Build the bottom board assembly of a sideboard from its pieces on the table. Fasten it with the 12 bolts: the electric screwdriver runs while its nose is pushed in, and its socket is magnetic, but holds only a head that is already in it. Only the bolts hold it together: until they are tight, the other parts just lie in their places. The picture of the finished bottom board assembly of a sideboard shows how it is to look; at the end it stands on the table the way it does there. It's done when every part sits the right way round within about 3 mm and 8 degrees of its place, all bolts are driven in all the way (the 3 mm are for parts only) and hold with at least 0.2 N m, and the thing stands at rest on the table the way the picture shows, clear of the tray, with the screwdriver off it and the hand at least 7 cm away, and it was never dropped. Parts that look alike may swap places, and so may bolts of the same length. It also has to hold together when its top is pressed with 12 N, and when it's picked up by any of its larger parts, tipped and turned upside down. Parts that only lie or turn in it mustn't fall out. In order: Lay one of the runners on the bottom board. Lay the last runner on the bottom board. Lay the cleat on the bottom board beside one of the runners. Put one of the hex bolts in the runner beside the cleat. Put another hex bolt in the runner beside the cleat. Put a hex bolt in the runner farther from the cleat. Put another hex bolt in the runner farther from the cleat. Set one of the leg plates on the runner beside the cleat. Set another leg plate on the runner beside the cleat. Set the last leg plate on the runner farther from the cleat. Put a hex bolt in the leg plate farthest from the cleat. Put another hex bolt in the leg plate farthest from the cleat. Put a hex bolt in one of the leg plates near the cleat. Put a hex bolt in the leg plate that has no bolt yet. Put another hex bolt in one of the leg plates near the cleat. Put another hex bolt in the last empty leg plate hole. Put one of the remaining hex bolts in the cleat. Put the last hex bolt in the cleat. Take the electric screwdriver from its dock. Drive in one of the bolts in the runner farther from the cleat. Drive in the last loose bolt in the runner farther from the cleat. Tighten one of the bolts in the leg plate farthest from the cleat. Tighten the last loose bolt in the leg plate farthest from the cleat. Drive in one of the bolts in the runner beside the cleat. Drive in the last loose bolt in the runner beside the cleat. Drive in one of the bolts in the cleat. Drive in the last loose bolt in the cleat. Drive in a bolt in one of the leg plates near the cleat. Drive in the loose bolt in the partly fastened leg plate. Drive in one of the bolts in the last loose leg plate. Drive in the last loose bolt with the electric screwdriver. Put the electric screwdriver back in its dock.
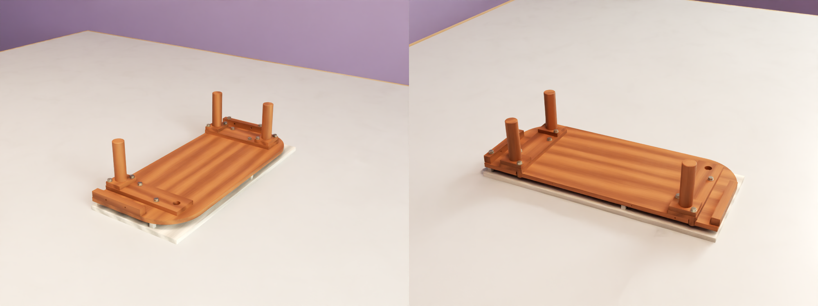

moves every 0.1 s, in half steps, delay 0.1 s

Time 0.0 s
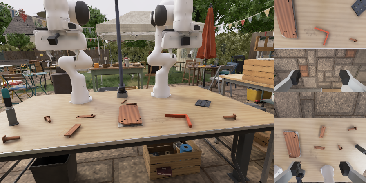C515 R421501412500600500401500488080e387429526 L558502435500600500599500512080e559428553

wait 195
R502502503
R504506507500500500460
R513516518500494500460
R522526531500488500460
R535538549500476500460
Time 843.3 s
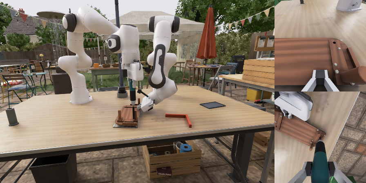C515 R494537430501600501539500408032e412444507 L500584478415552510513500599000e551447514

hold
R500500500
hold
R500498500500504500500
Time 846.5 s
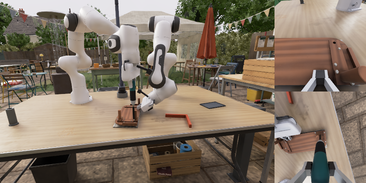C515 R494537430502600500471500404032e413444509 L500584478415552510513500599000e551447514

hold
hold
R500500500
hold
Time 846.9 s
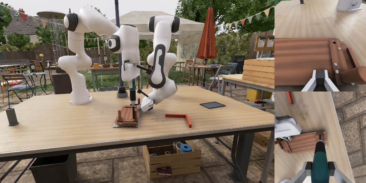C515 R494537430502600500471500404032e413444509 L500584478415552510513500599000e551447514

R502498499500498500500
R502498499501492502500
R502498499500480500500
R500498500500470500500
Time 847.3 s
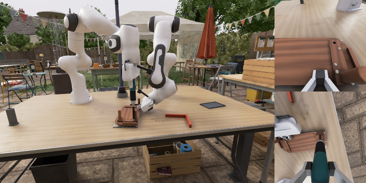C515 R494537430501600500476500403032e414444509 L500584478415552510513500599000e551447514

R500498500500466500500
R500498500500466500500
R499498498500466500500
R500496500500466500500
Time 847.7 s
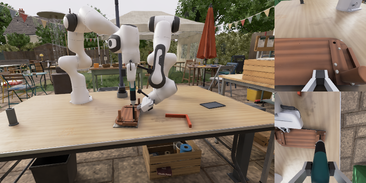C515 R494537430501600500500500400032e413444508 L500584478415552510513500599000e551447514

R500496500500464500500
R500498500500464500500
R499500498500466500500
R500500500500470500500
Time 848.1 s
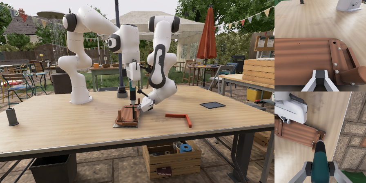C515 R494536430501600500526500404032e412444508 L500584478415552510513500599000e551447514

R500500500500480500500
R500500500500490500500
hold
hold
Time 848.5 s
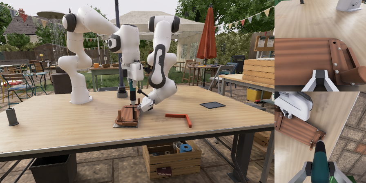C515 R494537430501600500539500408032e412444507 L500584478415552510513500599000e551447514

R500502500
hold
hold
hold
